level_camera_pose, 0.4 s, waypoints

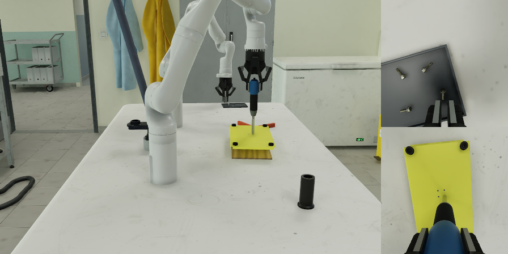R 252 282 1564, 0 100 0, 98 0 -18, 37. L 207 499 2351, 0 100 0, -97 0 23, 7. Camera 1303, 0 28 96, 100 1 0
R563571641500600500598500482037 L552625838500600500403500523007

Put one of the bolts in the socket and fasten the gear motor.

R563571641500600500598500482000 L552625838500600500403500523008
